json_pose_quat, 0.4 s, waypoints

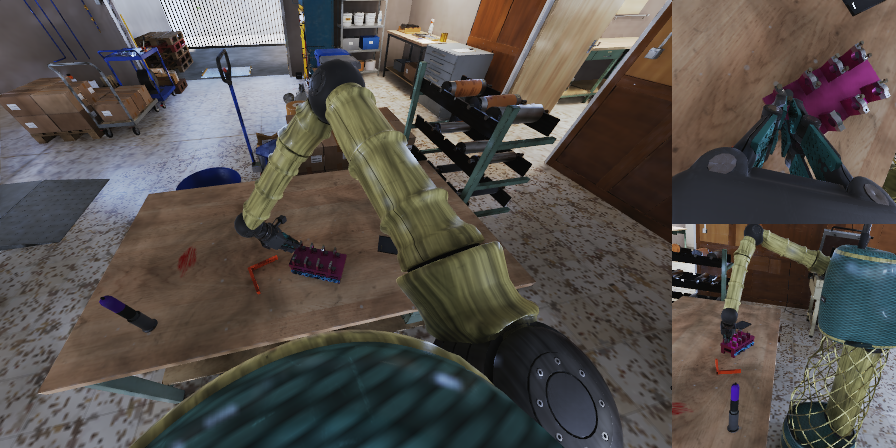R 703 -133 881, 2 -54 -84, -100 -6 2, 6. Base. Head -27 47. Camera 122 -37 1614, 61 -31 -73, -45 -89 0
{"arm": {"position": [0.703, -0.133, 0.881], "rotation": [0.197, 0.702, -0.655, 0.199], "gripper": 0.006}, "base": [0.000, 0.000, 0.000], "head": [-0.471, 0.819]}

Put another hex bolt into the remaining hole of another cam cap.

{"arm": {"position": [0.702, -0.133, 0.879], "gripper": 0.004}}
